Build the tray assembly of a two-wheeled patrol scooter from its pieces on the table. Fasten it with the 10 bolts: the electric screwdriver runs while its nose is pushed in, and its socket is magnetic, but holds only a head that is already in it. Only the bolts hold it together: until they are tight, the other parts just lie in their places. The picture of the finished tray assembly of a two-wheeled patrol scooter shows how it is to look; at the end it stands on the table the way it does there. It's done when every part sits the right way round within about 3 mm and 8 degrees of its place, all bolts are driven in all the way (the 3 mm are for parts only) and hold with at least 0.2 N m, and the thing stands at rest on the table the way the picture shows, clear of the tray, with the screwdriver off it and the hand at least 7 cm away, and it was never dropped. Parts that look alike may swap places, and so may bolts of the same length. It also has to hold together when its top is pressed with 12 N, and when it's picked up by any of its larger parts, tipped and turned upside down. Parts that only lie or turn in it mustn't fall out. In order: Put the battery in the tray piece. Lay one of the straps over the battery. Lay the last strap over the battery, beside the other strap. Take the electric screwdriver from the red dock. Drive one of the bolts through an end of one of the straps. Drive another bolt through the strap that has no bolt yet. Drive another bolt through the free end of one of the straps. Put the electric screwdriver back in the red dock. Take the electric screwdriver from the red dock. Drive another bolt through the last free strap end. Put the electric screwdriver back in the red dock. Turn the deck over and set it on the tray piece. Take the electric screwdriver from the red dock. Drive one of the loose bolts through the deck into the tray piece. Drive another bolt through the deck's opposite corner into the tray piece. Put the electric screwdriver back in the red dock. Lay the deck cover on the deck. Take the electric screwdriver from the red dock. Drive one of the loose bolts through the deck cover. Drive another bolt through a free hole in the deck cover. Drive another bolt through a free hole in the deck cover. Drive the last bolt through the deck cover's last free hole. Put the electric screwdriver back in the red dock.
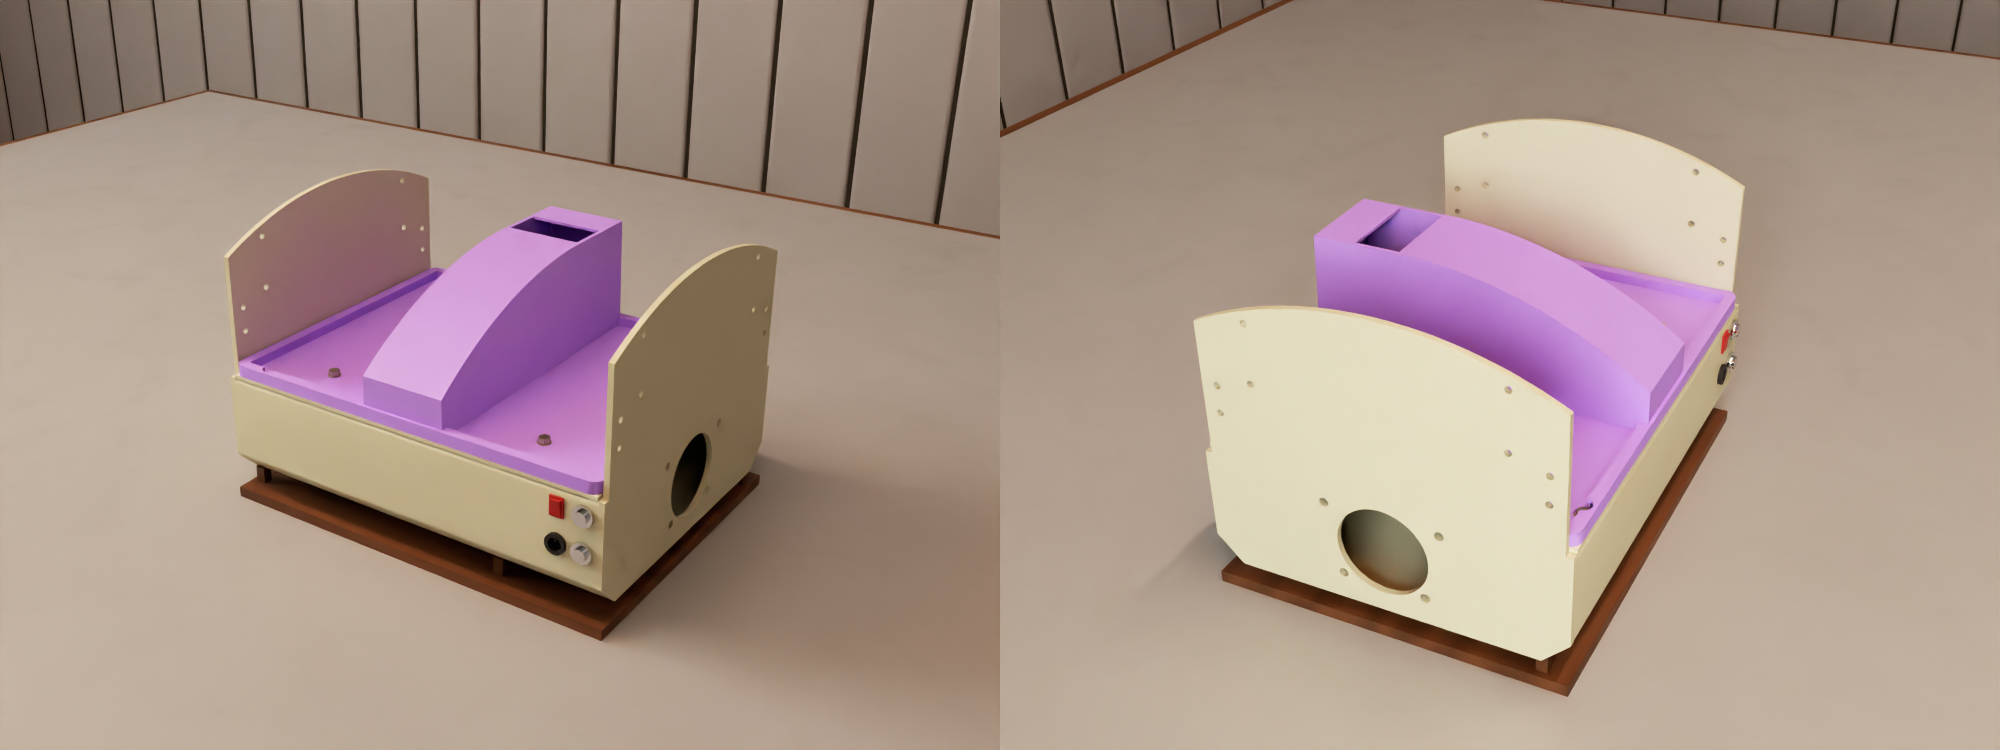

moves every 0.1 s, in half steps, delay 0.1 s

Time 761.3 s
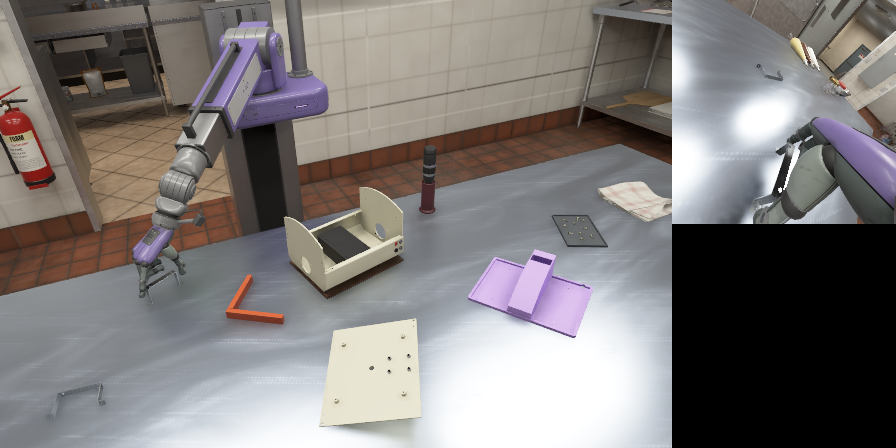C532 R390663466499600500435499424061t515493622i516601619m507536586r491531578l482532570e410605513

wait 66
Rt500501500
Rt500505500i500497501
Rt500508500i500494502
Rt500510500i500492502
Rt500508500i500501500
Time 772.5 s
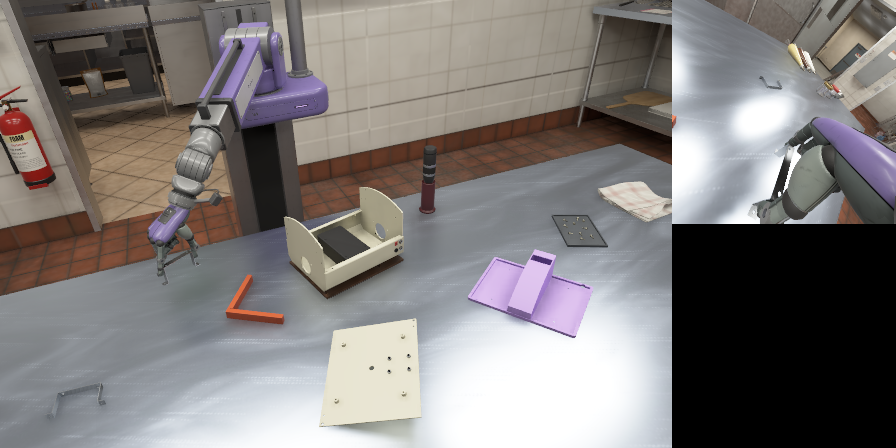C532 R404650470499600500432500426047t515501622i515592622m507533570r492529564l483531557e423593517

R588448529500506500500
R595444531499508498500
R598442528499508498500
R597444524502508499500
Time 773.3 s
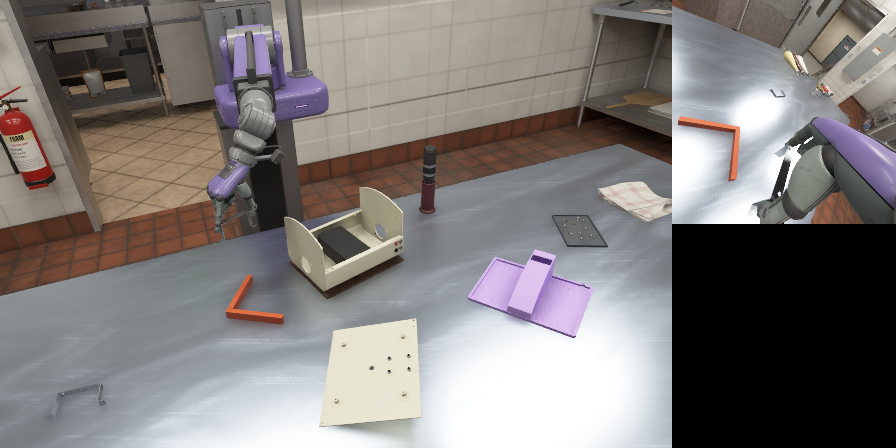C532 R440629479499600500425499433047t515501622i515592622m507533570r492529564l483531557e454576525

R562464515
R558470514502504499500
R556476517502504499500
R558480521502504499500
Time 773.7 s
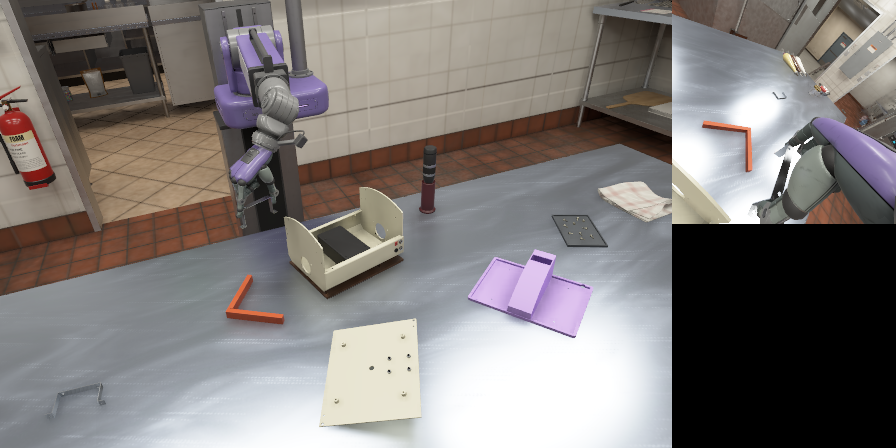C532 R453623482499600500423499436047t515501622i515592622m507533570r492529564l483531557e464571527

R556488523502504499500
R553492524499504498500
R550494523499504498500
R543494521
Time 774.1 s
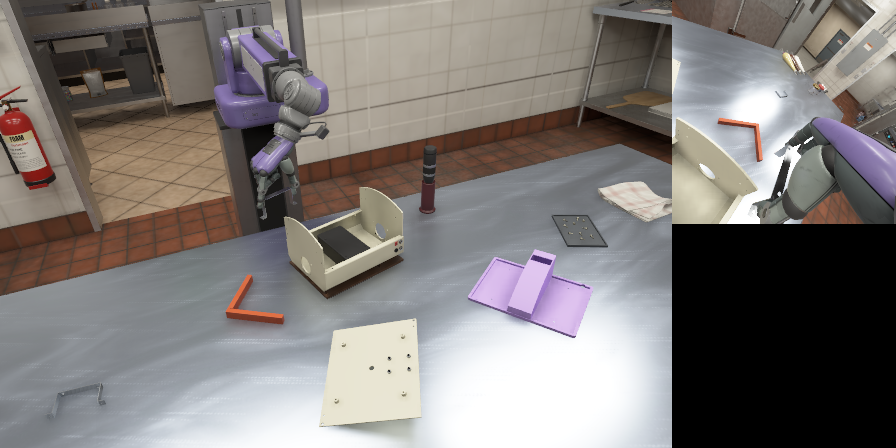C532 R464621487500600499421499438047t515501622i515592622m507533570r492529564l483531557e473570530

R537496517502504499500
R533496516
R532496514
R532496514500502500500
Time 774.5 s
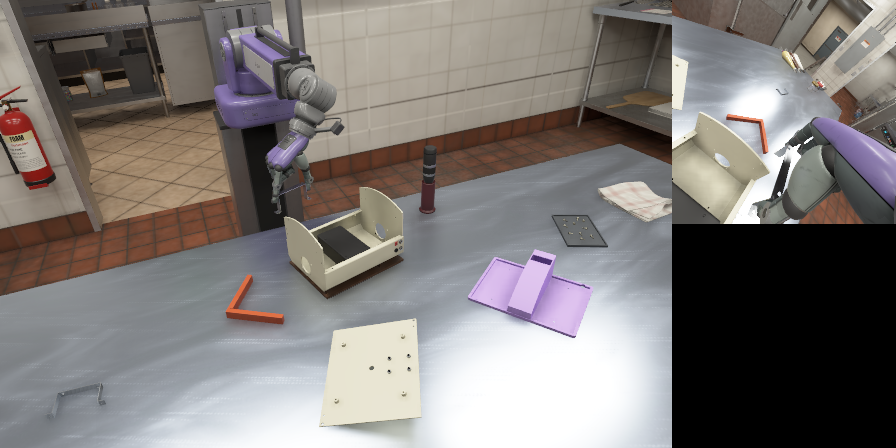C532 R472620490500600500420500440047t515501622i515592622m507533570r492529564l483531557e480569532

R532500512
R529504511499504498500
R529510509
R527514510
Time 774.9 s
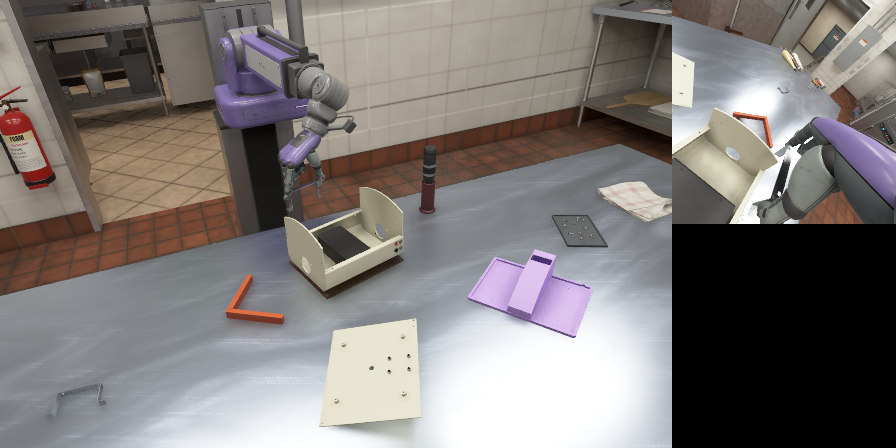C532 R478621492500600499419500442047t515501622i515592622m507533570r492529564l483531557e485570534

R524520509502502499500
R522524507
R519528506
R517528507500502500500
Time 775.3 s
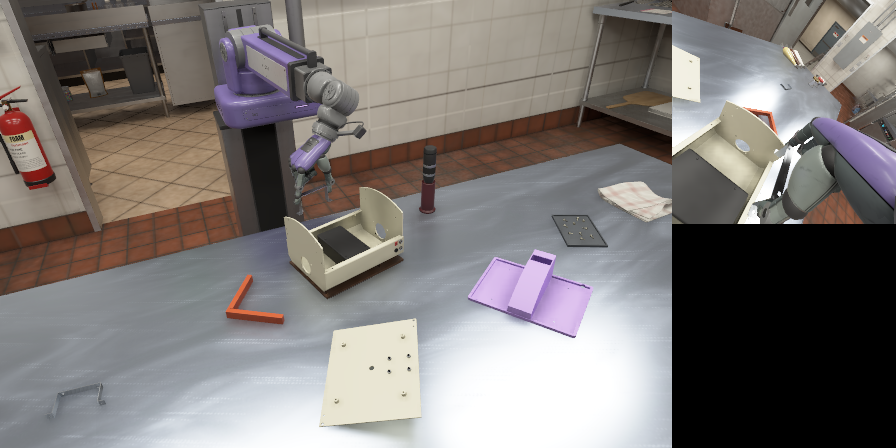C532 R483626493500600500418500442047t515501622i515592622m507533570r492529564l483531557e490574534

R517528507
R519530506
R519532506
R520536508500502500500
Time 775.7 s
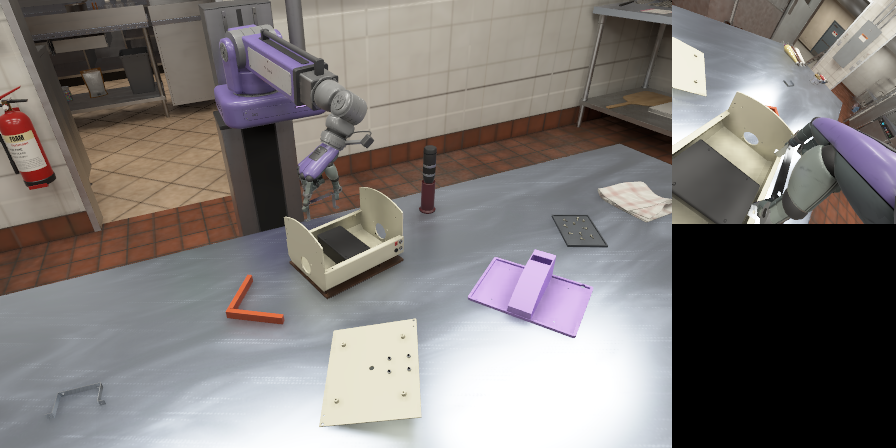C532 R487633495500600500418500443047t515501622i515592622m507533570r492529564l483531557e493579534

R524538509
R527538510i500492501
R522534507499502498500t500515500
R515524506
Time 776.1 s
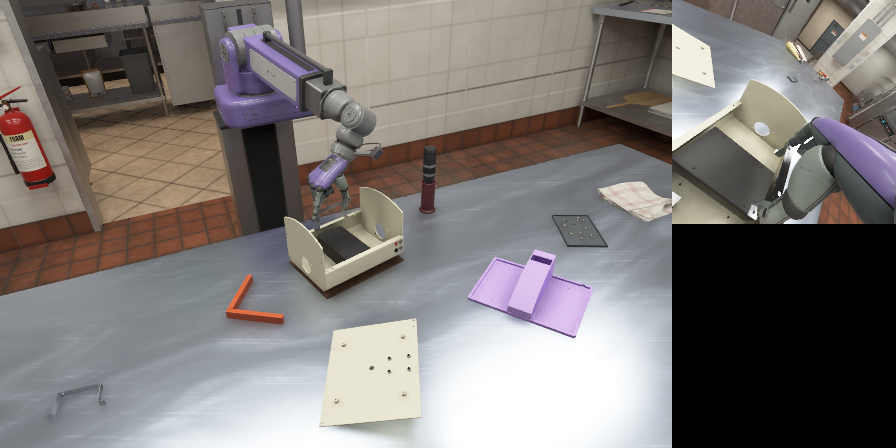C532 R492640496500600500417500444047t515501622i515592622m507533570r492529564l483531557e498585535

hold
hold
R498498501
hold
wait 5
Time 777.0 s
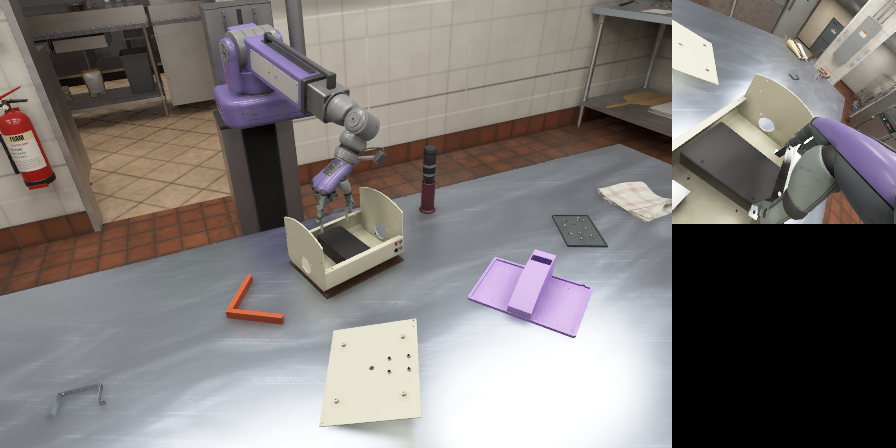C532 R493642497501600500417500445046t515501622i515592622m507533570r492529564l483531557e499587535

hold
hold
hold
hold
hold
hold
hold
hold
Rt501515500
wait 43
R497504499500502500500
R495510497502504499500
R495518497502506499500
R495524497501506497500
R497528499
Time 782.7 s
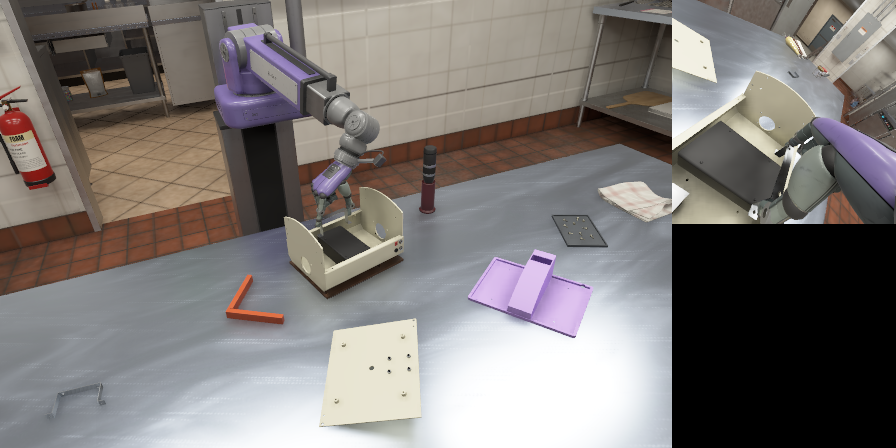C532 R493645496501600500415501447046t515501622i515592622m507533570r492529564l483531557e499590534

R497530499
R498532501
R498536501
R498532501
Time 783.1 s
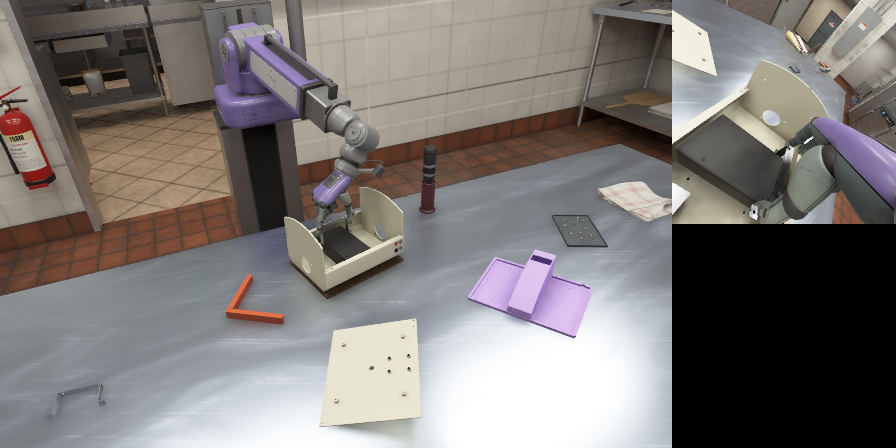C532 R493652496502600501415502448046t515501622i515592622m507533570r492529564l483531557e499595533

R498522501
R496512501
hold
hold
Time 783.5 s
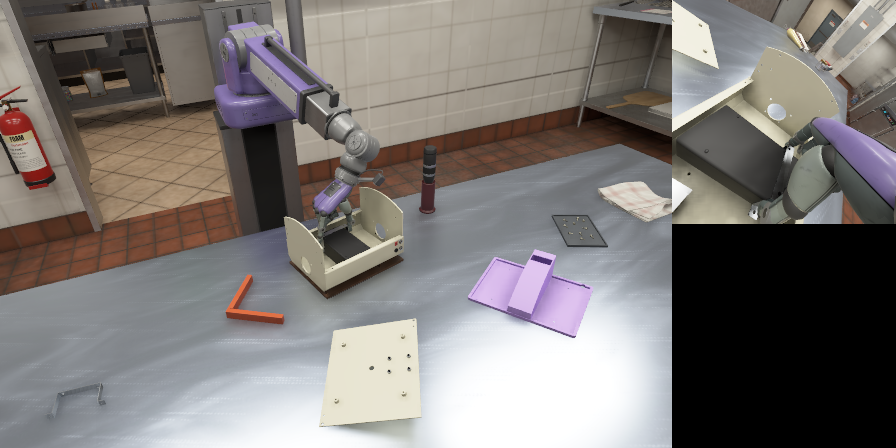C532 R493656496502600501415502448047t515501622i515592622m507533570r492529564l483531557e499598533

R498498501
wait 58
R498500501
R498502501
R499504498498500501500
R499504498497498499500
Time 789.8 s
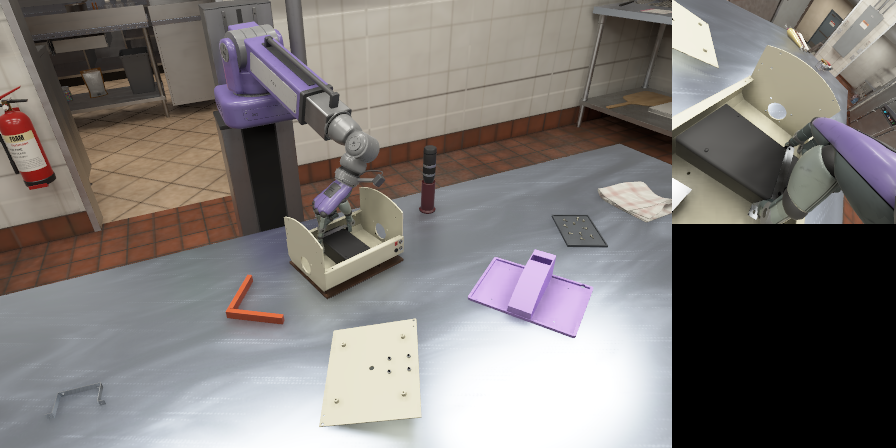C532 R493657496501600500415501448046t515501622i515592622m507533570r492529564l483531557e499599533

R499504498497498499500
R498504501
R498506501
R496506501
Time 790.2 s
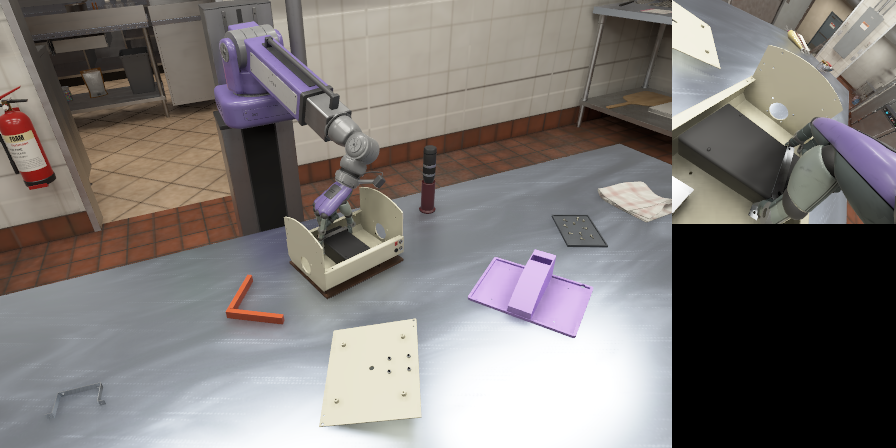C532 R493658496502600499415501447046t515501622i515592622m507533570r492529564l483531557e499600534

R496504501
R495504504
hold
hold
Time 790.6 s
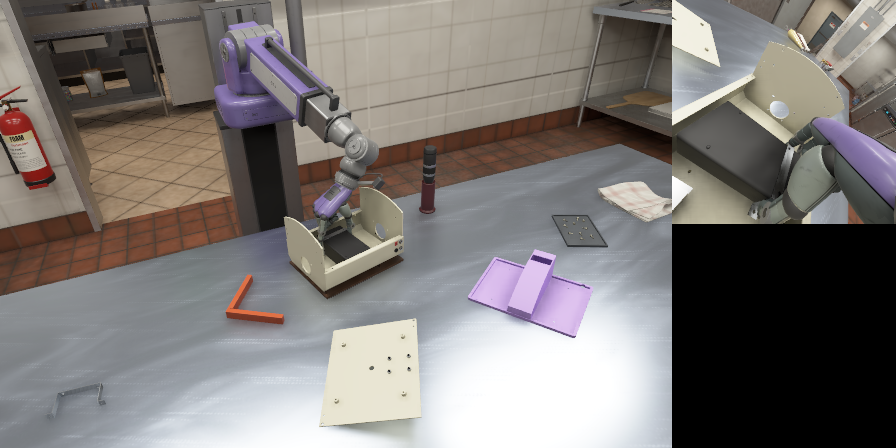C532 R493659496502600499415501447046t515502622i515592622m507533570r492529564l483531557e499600534

R499498498
hold
R498498501
hold
hold
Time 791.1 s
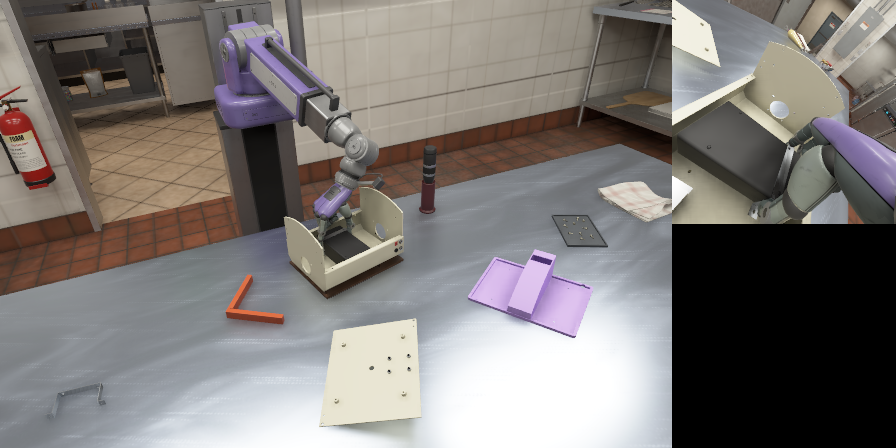C532 R493659496502600499415501447046t515502622i515592622m507533570r492529564l483531557e499600534

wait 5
R497500499
R499500498
Ri501492501
R498500501
hold
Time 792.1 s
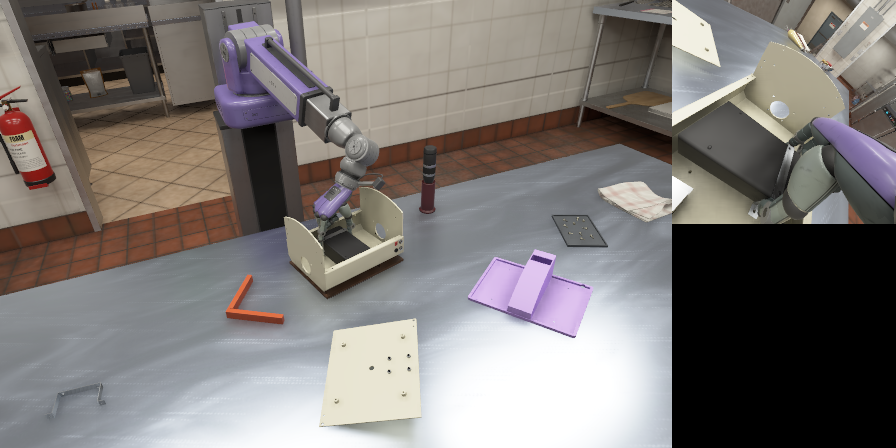C532 R493659496502600499415501447045t515503623i515593621m507533570r492529564l483531557e499600534

R497500503
hold
R496500501
hold
hold
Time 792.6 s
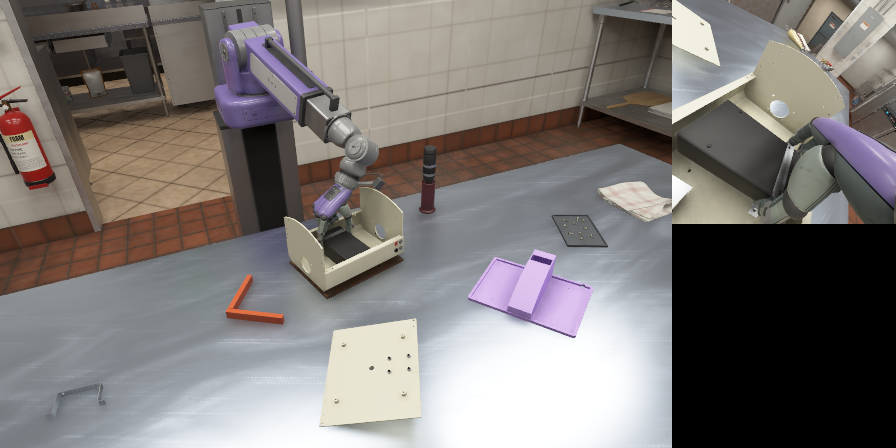C532 R492659496502600499415501447045t515503623i516593621m507533570r492529564l483531557e499601534

hold
R499500498
hold
hold
hold
R498500501t502513500
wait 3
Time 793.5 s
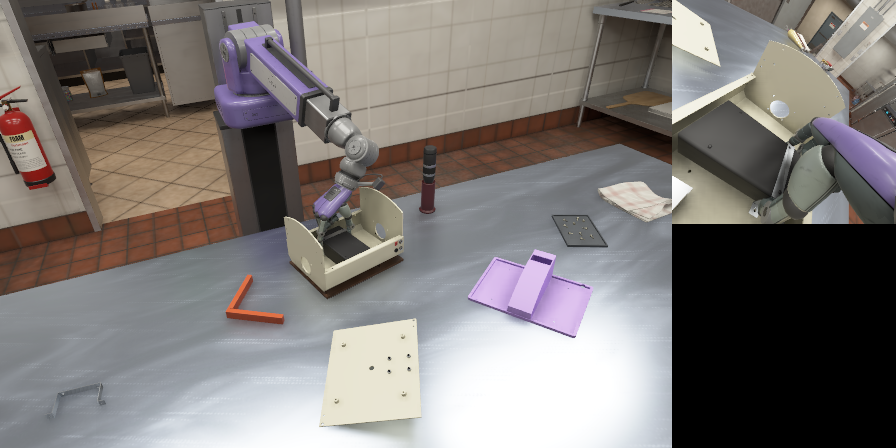C532 R493659496502600499415501447046t515503622i515593621m507533570r492529564l483531557e499601534

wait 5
Rt501508500i500495501
Rt500501500i500499500r500500499
Rt500499500i500501500r500499500l501500500
Rr499500500l499500500
Rt500499500r500501500l499500500
Ri501500500r500501500l500500501
Rt500496500i500503499l501500500
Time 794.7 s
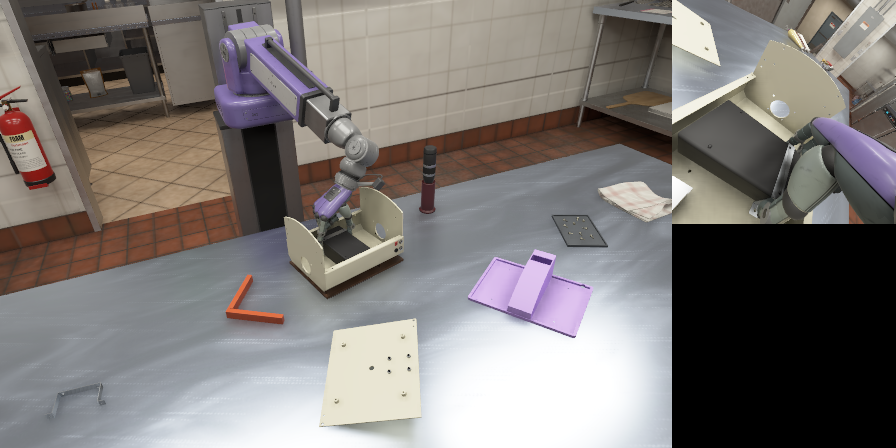C532 R493659496502600499415501447049t515501622i515595621m507533570r492529565l482531556e499601534

Rt500492500i500506498m500501507r500500503l500501504
Ri500507498m500502509l500500508
Rm500502509r499501509l500501510
Ri500501500m500502508l500500505
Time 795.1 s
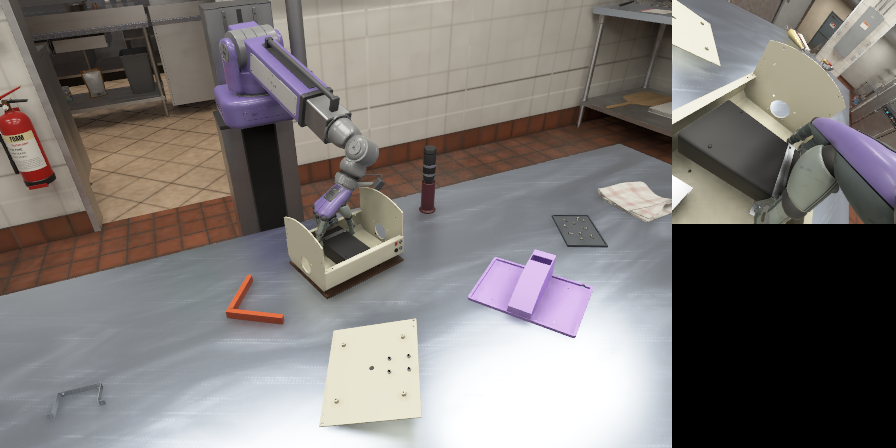C532 R493659496502600499415501447060t515493622i516602619m507534577r492529568l482531562e499601534

Rm500502507r499501506
Rm499501506l500501502
Rr500501503l500501505
Rl500501505
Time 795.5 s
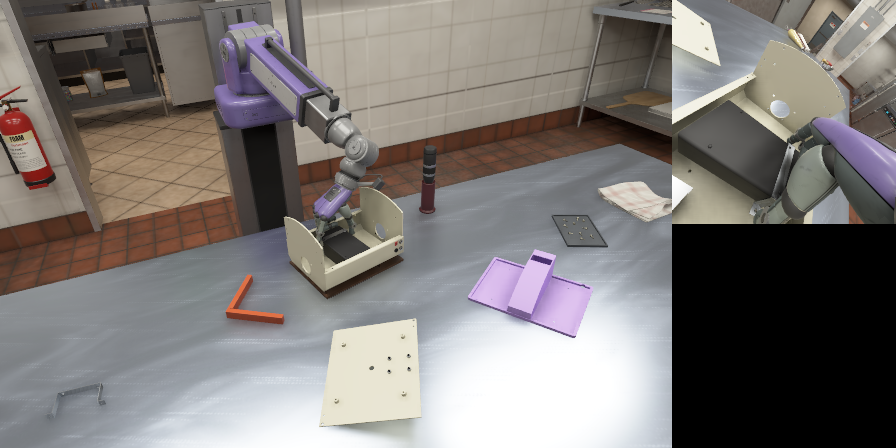C532 R493659496502600499415501447062t515492622i516602619m506536586r491530576l482532567e499601534

Rm500501501l500501502
Rl500500502
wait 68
R498492501
R498484501
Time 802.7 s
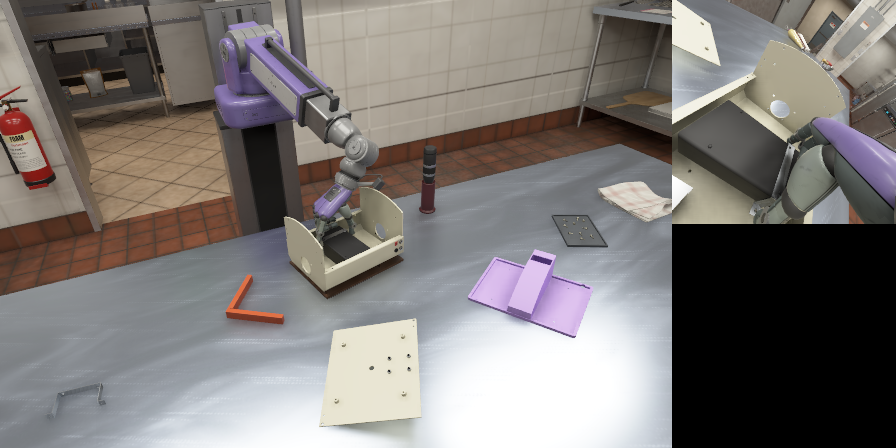C532 R493659496502600499415501447062t515492622i516602619m506537587r491531578l482532570e499600534

R498468501
R498454501i500499500
R497436499497500499500i500498500
R494422496t501506501i500494502m500499498r500500498l501500499
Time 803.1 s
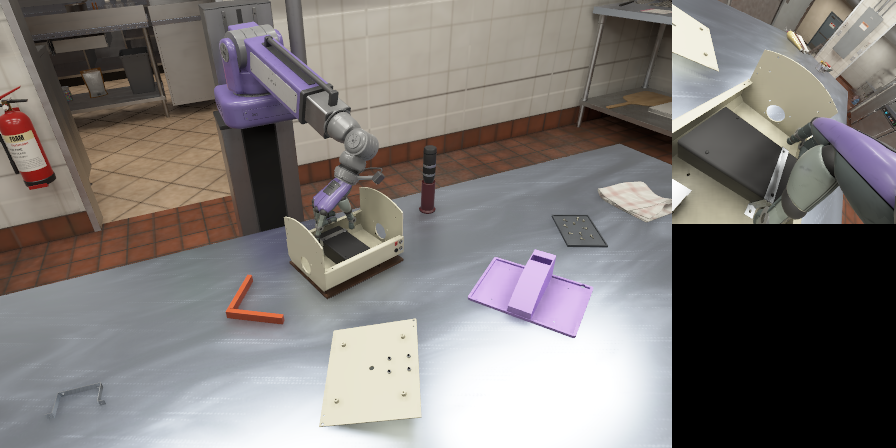C532 R493652496502600499415501447062t515492622i516601619m506537587r491531578l482532570e498593534

R490418491t501511502i500490503m500498496r500499496l501499496
R487420486497502499500t500512502i500490503m500498496l502499496
R483430480495502497500t500497499i500504499m500501502r500500501l500501502
R478436478495502497500l500501502
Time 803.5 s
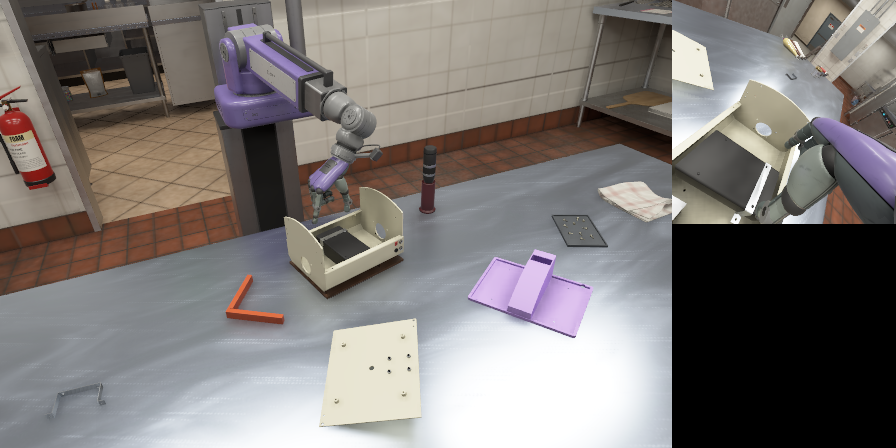C532 R491638494503600498415501447047t515501624i516592622m506535584r492530575l483531567e497583534

R475444475495504497500t500492498
R473450471493504498500l500501502
R469462466490504497500
R464474462490506497500
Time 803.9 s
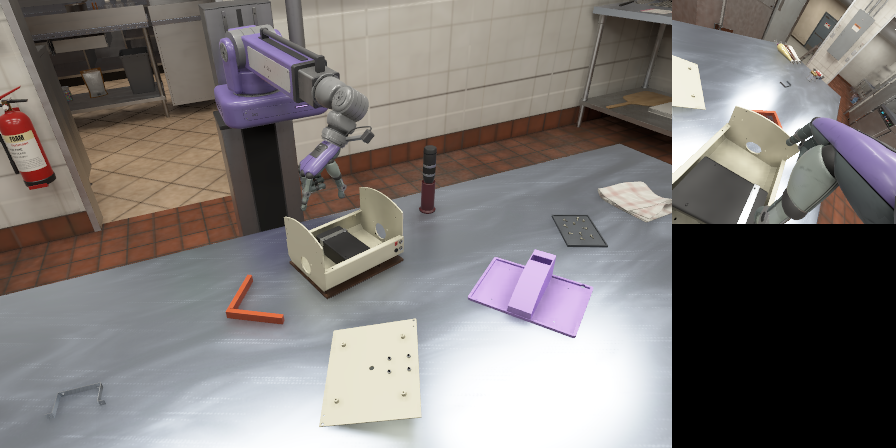C532 R486625488505600493414500450059t515494622i516599620m506537587r492531578l482532570e492573530

R459484455490506495500l500500501
R459492453488506496500
R455498450487506494500
R452498447487508494500
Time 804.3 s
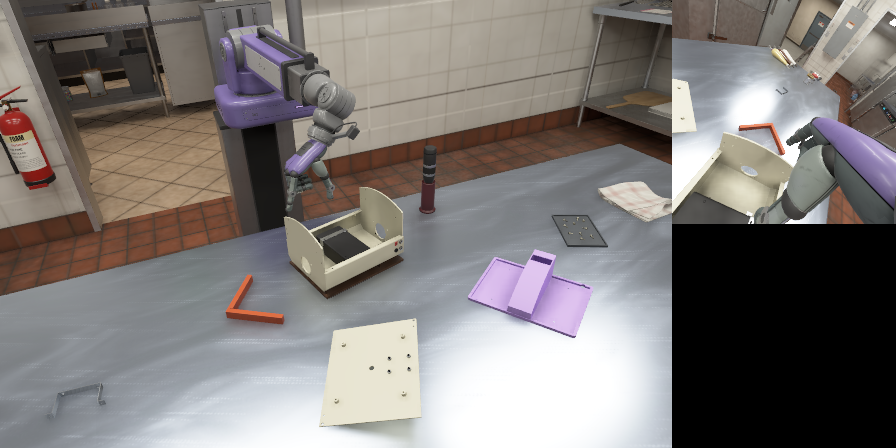C532 R479623479507599486412500453059t515494622i516599620m506537587r492531578l482532570e485572524

R448498441485508494500
R448500440485508494500
R447506438485508492500
R447512438485508492500
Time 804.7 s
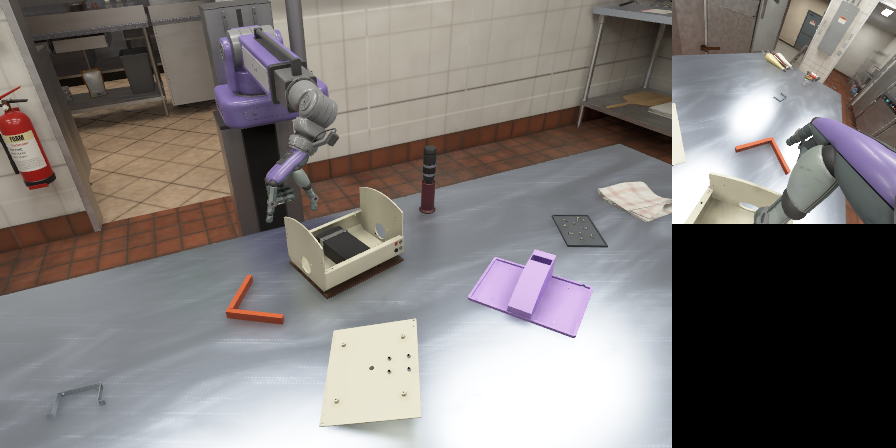C532 R469623467511597477409500458059t515494622i516599620m506537587r492531578l482532571e476574516

R448524441485508494500
R449534443485508494500
R449546443485508494500
R448552441485508494500
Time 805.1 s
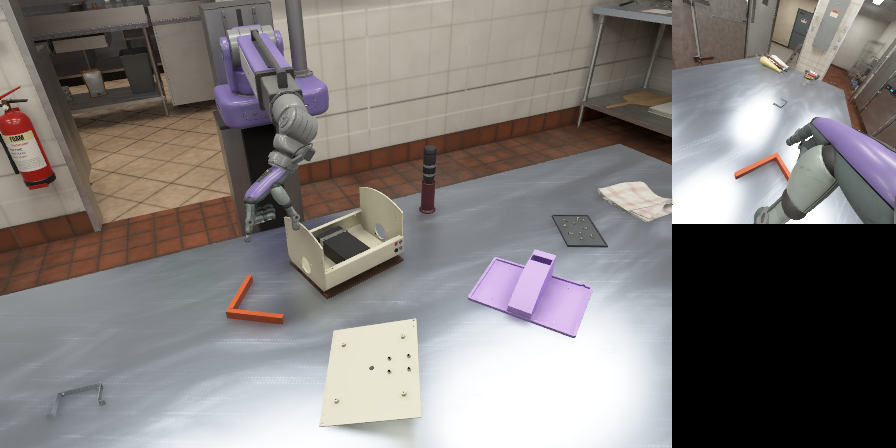C532 R459628454514593467407501463059t515494622i516599620m506537587r492531578l482532571e468581507

R447560438485508494500
R446562434485508492500
R443566433483508493500
R443568433483508493500
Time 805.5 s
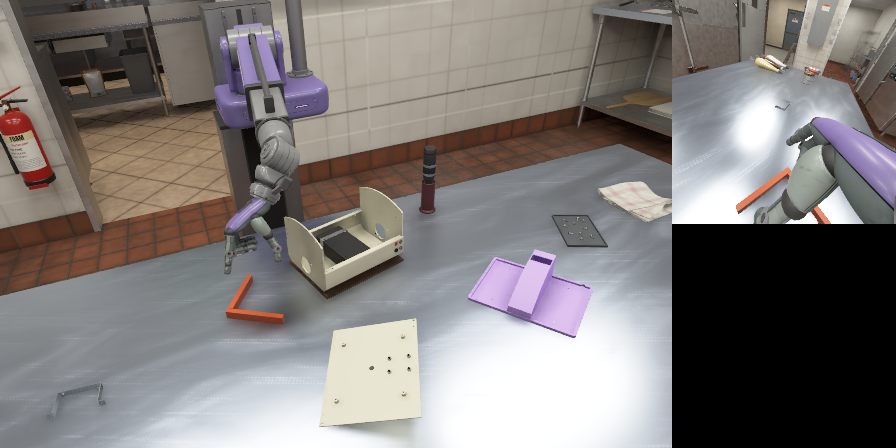C532 R448640441516589458405502468059t515494622i516599620m506537587r492531578l482532571e459593497

R445566436485508492500
R448558440485508494500
R461544454488508496500
R473530469490506497500
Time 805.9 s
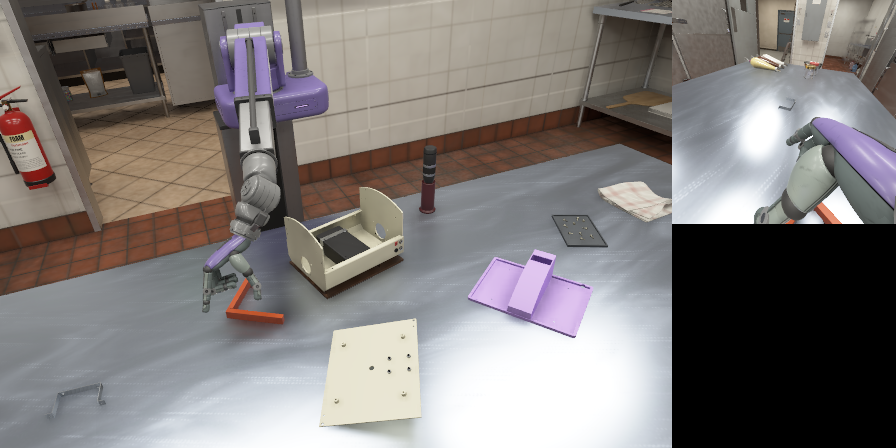C532 R437652428517584448404503472059t515494622i516599620m506537587r492531578l482532571e451606488

R484516484
hold
hold
hold
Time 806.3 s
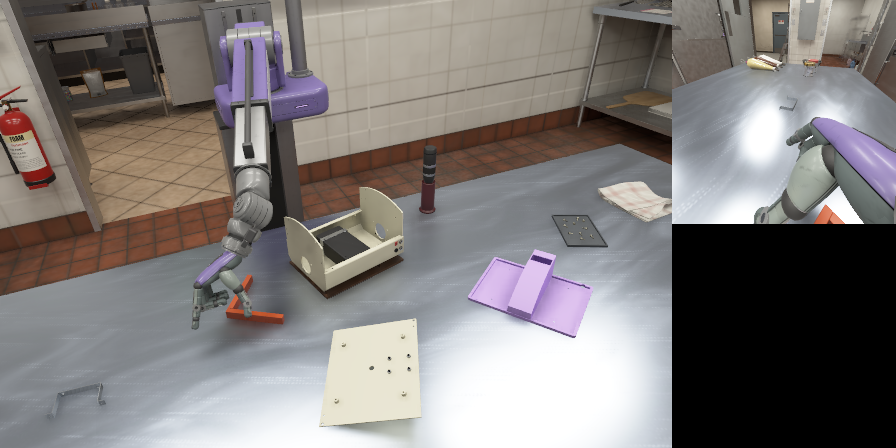C532 R435655424517582445403503474059t515494622i516599620m506537587r492531578l482532571e449608486

hold
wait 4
B500495500
B500485500
B500473500
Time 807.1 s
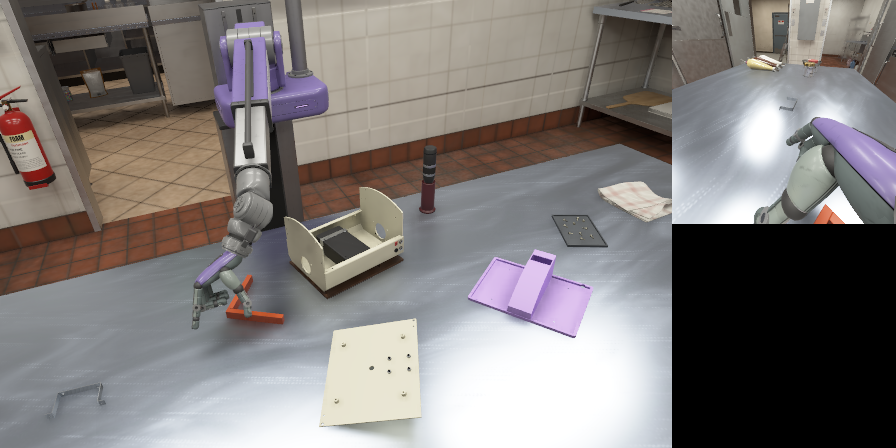C532 R434655424517582445403503474059t515494622i516599620m506537587r492531578l482532571e447608485

B500462500
B500453500
B500445500
B500440500
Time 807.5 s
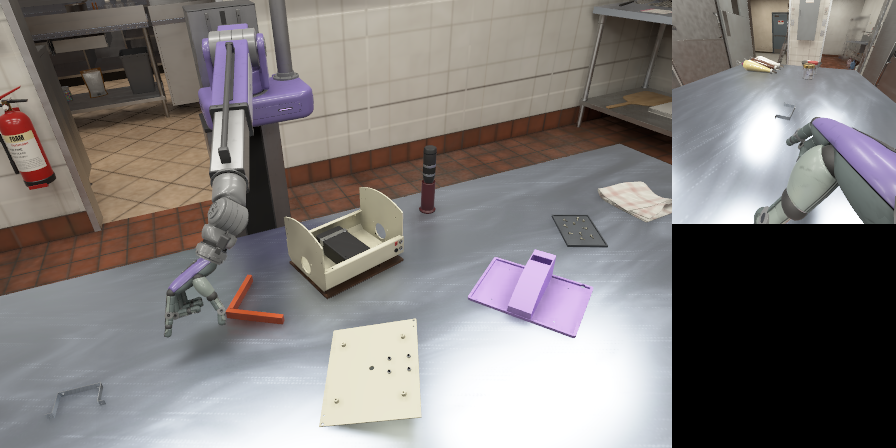C532 R416656418517582445403503474059t515494622i516599620m506537587r492531578l482532571e428608478

B499437500
B499436499
R498498501 B500438499
B500443500
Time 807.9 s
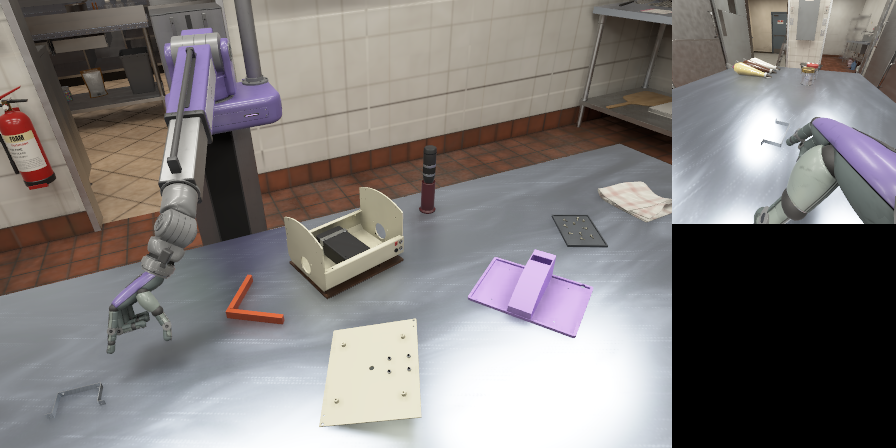C532 R390655409517582445403503475059t515494622i516599620m506537587r492531578l482532571e402608469

B500449500
B500459500
B500469500
B500481500
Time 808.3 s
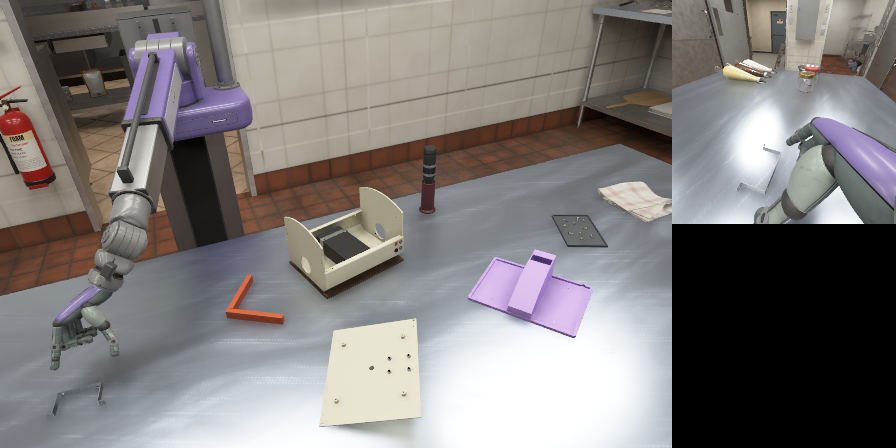C532 R370656402517582445403503474059t515494622i516599620m506537587r492531578l482532571e384608463

hold
hold
hold
hold
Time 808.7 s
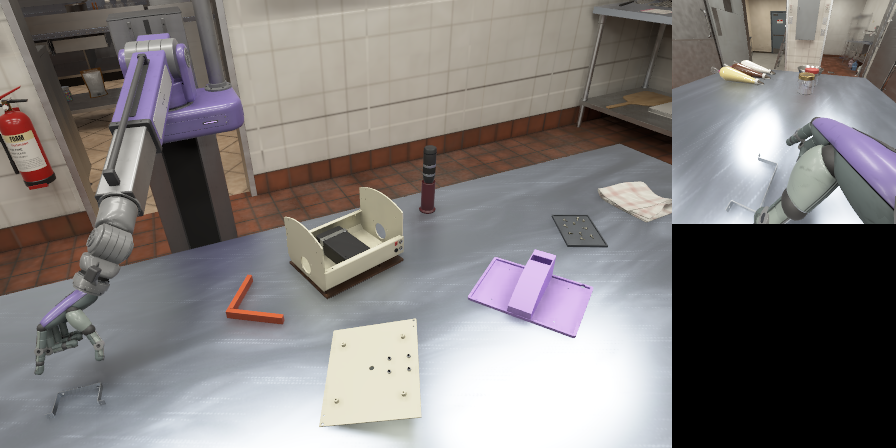C532 R368656401517582445403503474059t515494622i516599620m506537587r492531578l482532571e383608462

hold
hold
hold
hold
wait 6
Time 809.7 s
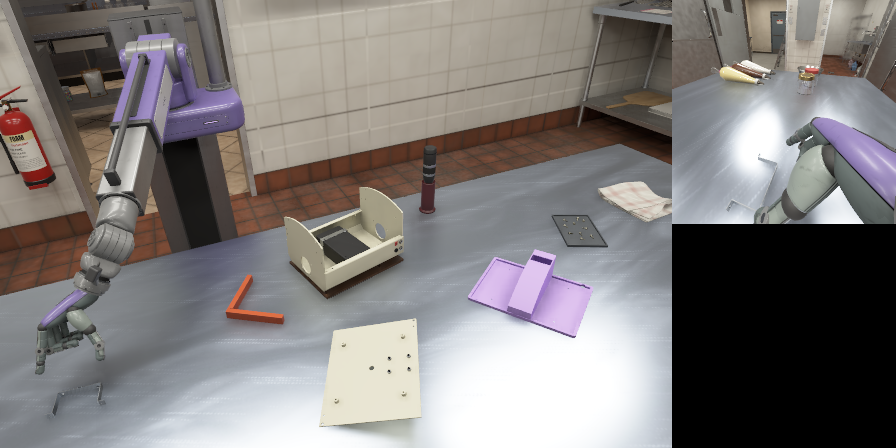C532 R368656401517582445403503474059t515494622i516599620m506537587r492531578l482532571e383608462

hold
R501504502
R503520501
R503528501
R501518502
hold
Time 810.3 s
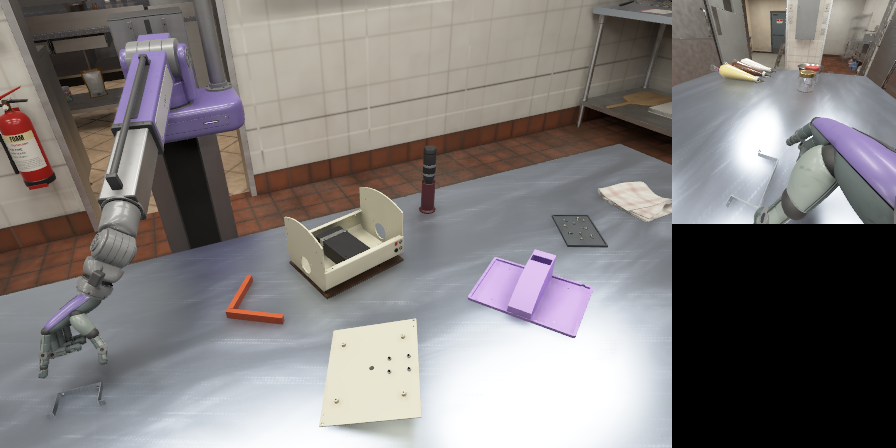C532 R368660401517582445403503474059t515494622i516599620m506537587r492531578l482532571e383612462

hold
hold
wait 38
R499502498
R502506493
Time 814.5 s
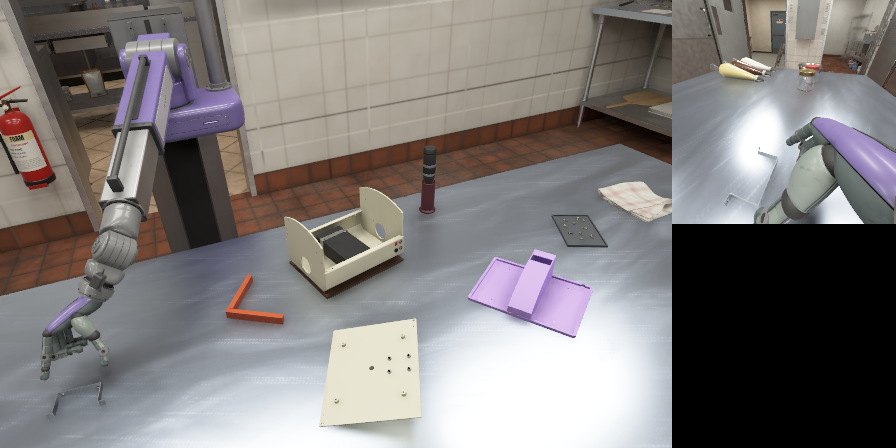C532 R368660401517582445403503474059t515494622i516599620m506537587r492531578l482532571e383612462

R504514488500498500500
R507520483
R507524478500498500500
R507524478
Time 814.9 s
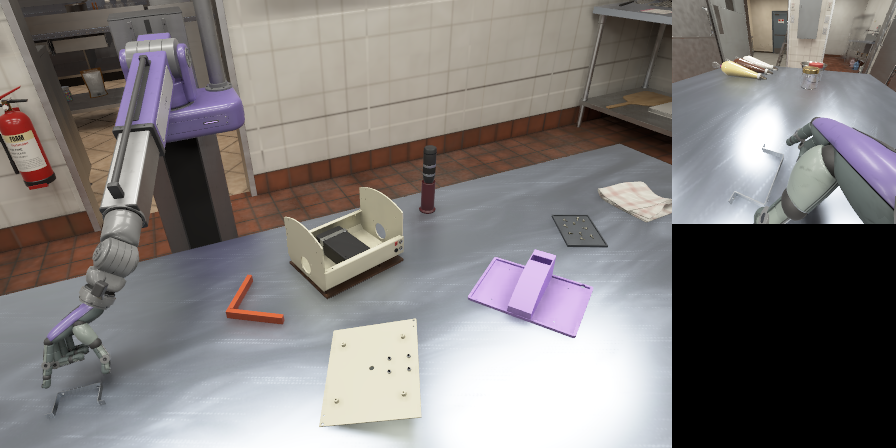C532 R370664397518582445404503473059t515494622i516599620m506537587r492531578l482532571e384616458

R505520484
R503512490
hold
hold
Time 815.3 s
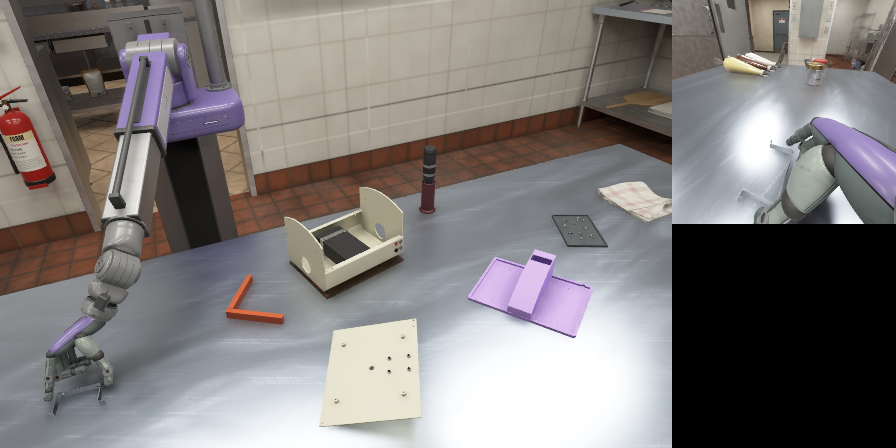C532 R371667395518582445404503473059t515494622i516599620m506537587r492531578l482532571e385619456

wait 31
R498500501
R498502501
R500504500
R501504502
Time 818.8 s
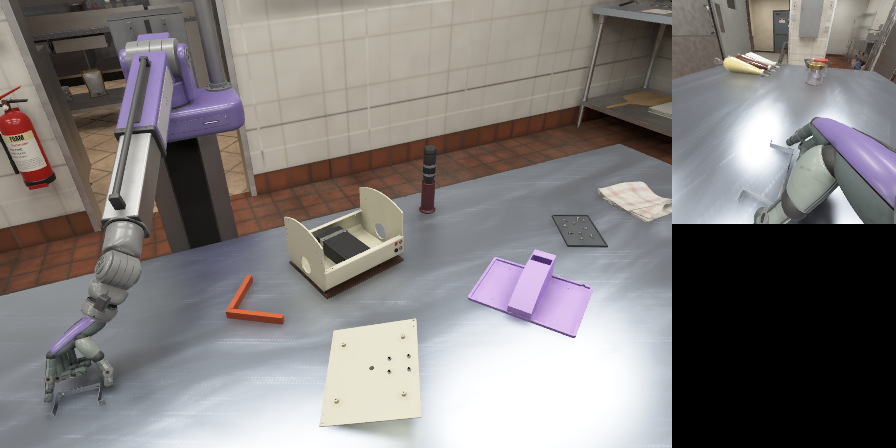C532 R371668394518582445404503473059t515494622i516599620m506537587r492531578l482532571e385619456

R501504502
R499504503
R498506501
R498506501
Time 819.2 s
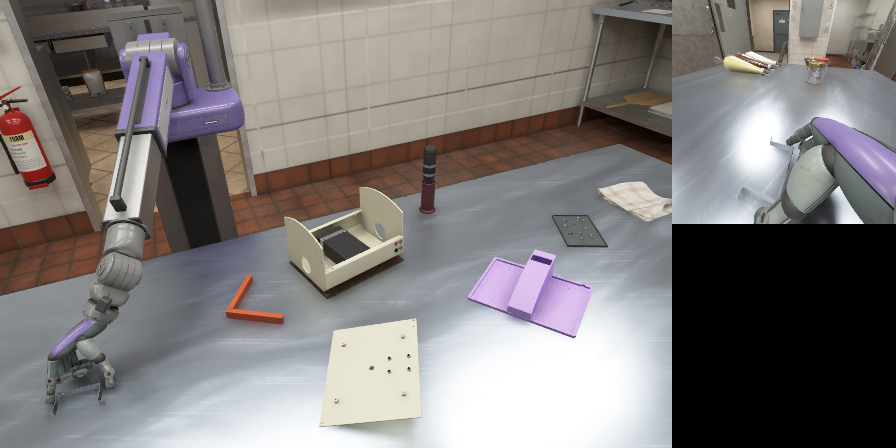C532 R371669395518582445404503473060t516494622i516599620m506537587r492531578l482532571e385620456

R498498501
hold
hold
hold
